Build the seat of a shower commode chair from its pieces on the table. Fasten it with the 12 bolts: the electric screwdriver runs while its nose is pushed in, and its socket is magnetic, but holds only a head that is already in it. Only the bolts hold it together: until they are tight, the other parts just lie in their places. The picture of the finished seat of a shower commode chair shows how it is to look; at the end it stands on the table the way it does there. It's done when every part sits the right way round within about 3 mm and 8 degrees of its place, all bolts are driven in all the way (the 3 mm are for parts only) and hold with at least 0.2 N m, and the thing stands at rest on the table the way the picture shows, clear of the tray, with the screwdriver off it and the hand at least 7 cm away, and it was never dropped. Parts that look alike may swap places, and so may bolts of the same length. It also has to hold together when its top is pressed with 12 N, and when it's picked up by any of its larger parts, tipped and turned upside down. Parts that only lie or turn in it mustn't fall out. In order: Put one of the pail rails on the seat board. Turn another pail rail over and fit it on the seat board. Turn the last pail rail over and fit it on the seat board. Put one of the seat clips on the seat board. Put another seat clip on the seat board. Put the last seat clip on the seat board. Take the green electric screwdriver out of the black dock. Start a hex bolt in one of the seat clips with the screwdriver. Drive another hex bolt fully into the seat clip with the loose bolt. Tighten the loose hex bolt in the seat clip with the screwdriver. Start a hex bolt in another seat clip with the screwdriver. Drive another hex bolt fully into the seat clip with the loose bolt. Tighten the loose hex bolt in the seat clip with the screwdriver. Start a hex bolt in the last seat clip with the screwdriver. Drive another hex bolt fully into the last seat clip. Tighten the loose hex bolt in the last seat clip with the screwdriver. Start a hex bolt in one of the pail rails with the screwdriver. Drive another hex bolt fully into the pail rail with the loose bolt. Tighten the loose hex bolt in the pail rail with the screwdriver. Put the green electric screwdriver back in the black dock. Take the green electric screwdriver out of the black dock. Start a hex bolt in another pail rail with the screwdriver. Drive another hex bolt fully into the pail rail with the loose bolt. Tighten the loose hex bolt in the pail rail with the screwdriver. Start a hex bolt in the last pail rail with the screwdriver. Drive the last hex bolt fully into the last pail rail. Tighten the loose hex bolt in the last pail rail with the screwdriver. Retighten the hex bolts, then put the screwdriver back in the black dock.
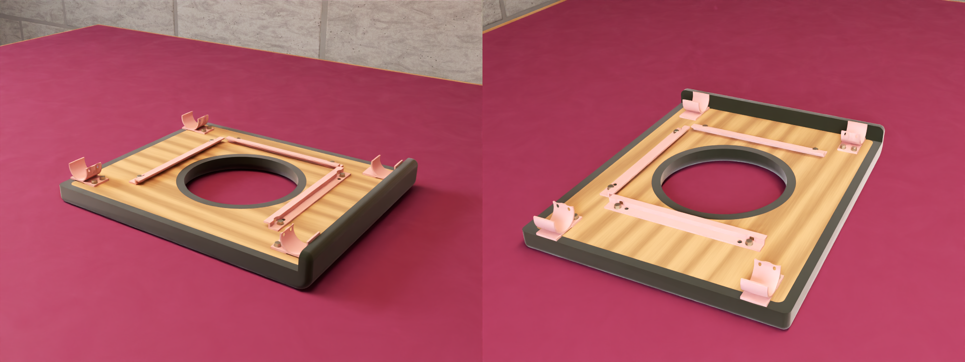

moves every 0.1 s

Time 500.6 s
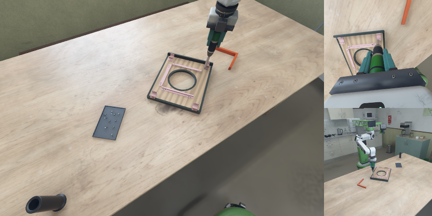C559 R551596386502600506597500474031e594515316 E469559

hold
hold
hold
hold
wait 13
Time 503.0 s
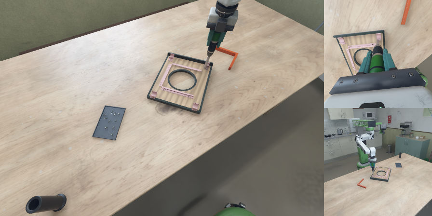C559 R551596386502600506597500474031e594515316 E469559

hold
hold
hold
hold
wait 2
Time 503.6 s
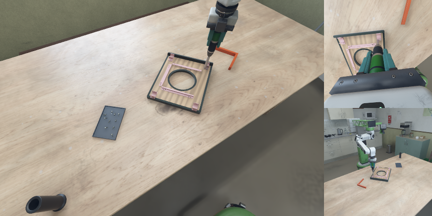C559 R551596386502600506597500474031e594515316 E469559

hold
hold
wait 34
R500502499
R501500499
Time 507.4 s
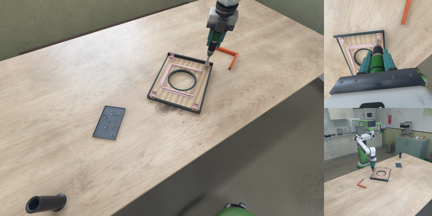C559 R551595386502600506597500474031e594515316 E469559

R503499496503500502500
R506501491507500505500
R511503484513499508500
R514505478517499510500
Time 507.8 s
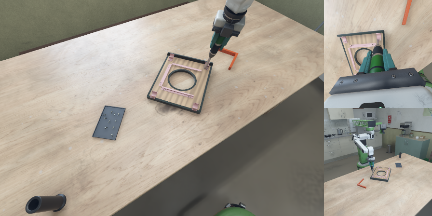C559 R554596381493598520596512476031e604513310 E469559

R515506475519500511500
R514508477518500511500
R511507483513499509500
R507504489507499505500
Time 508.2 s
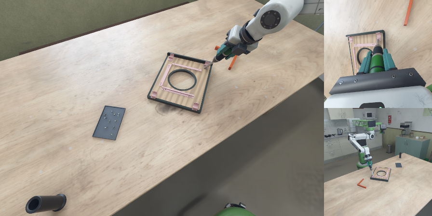C559 R559599373479588543593531481031e622514294 E469559

R503497494504500502500
R501489497
R501486499
R500489499
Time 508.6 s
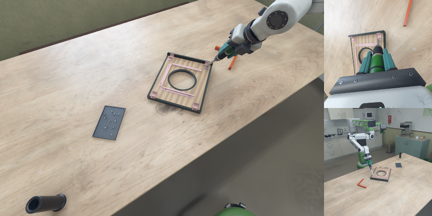C559 R560595372478587545593532482031e624512291 E469559

R499487498
R498481497
R490480493499498499500
R478485487499496497500
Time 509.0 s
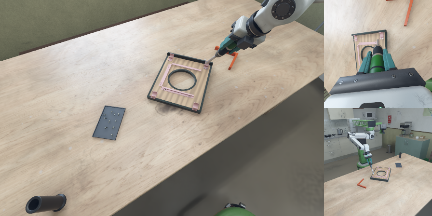C559 R557588370479587544594531483031e624508290 E469559

R464490479498493495500
R455493474497491494500
R451495472496491494500
R450496472496491493500
